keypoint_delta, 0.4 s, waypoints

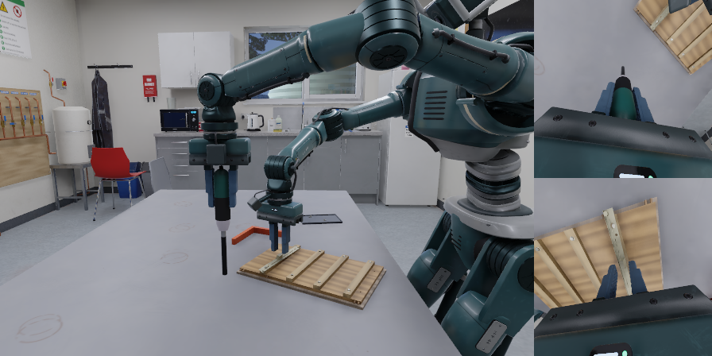R 30 347 847, 0 100 0, -83 0 56, 22. L -89 171 658, 0 100 -1, 100 0 -8, 30. Base. Camera 404, 0 19 98, 100 1 0

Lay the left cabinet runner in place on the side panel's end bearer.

R500512499501500500501500500 L500499500470501503530501498 B500500500
